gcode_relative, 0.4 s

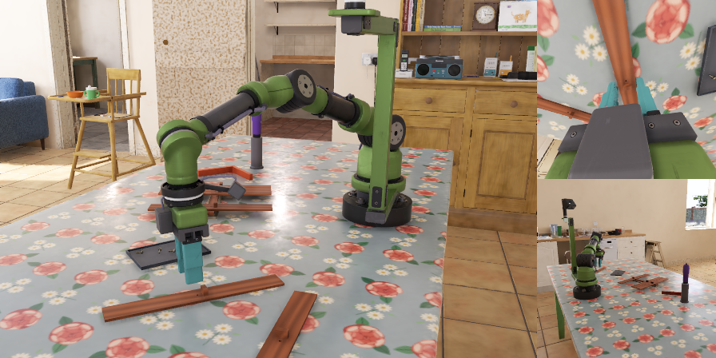R 230 538 52, -3 -3 -100, 70 -72 0, 36. Camera -163 1224 426, 33 -90 -27, -94 -35 0

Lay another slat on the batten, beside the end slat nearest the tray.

G91 G1 X-16.0 Y-13.4 Z-19.4 A-4.6 B4.5 C-0.2 S35.5
